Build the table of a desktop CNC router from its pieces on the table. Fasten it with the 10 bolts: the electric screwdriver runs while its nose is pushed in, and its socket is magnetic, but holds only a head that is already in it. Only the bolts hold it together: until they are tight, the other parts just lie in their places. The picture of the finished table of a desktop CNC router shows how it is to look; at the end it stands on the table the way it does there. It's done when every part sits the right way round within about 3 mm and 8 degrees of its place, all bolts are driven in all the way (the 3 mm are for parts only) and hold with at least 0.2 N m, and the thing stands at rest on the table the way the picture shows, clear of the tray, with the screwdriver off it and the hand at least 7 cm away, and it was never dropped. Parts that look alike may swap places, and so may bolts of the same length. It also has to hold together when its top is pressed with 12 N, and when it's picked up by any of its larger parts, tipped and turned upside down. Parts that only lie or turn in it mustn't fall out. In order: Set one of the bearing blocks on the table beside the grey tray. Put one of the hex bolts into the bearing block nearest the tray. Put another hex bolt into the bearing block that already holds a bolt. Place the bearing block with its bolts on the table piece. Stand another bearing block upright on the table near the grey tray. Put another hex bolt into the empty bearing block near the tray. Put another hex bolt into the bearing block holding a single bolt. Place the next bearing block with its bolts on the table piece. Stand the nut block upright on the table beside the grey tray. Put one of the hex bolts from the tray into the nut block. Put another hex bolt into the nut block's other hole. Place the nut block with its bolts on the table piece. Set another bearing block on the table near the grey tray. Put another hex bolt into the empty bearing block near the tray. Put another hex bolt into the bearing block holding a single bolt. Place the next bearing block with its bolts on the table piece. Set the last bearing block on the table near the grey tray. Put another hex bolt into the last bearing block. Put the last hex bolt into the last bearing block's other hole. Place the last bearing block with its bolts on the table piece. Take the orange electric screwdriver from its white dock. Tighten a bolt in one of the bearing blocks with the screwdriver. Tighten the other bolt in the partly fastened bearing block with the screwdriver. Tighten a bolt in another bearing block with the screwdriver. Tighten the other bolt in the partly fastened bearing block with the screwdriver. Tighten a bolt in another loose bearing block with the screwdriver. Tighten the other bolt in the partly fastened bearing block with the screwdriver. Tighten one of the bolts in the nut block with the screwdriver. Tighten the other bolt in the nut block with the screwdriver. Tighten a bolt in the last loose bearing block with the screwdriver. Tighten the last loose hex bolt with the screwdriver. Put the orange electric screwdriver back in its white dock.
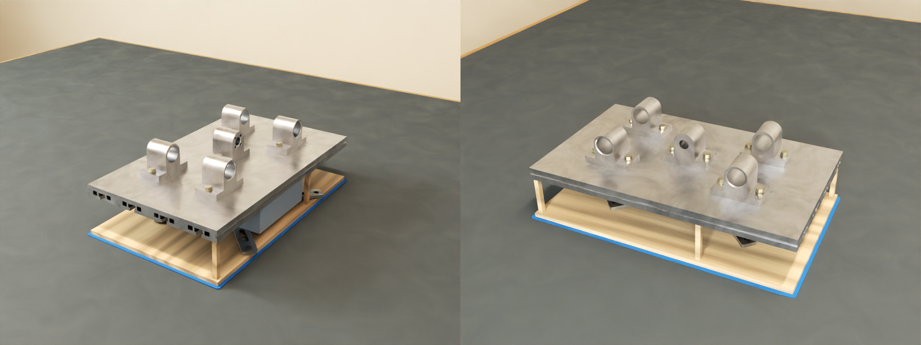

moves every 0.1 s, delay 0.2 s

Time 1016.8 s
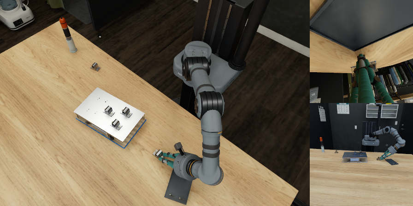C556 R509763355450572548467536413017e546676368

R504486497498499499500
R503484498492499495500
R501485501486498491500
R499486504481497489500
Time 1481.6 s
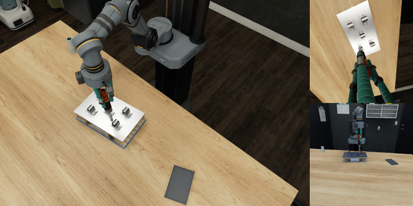C556 R449705395502600499523501597032e473636449

R500502501
R500502501
hold
R500501500
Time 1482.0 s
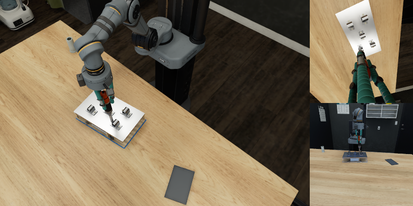C556 R449707395502600499523501597032e473636449

R500502500
R500503500
R500503500
R500503500
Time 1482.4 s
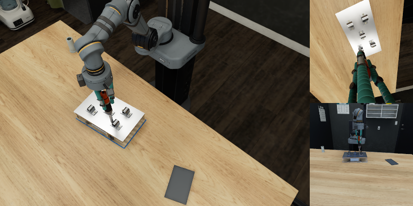C556 R449708395502600498523501597032e473636449

R500504500
hold
hold
hold
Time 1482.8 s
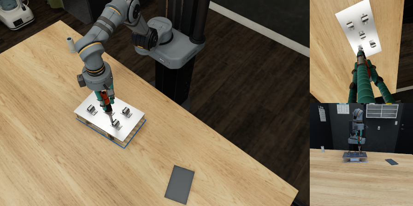C556 R449709395501600499523501597032e473636449

hold
hold
hold
hold
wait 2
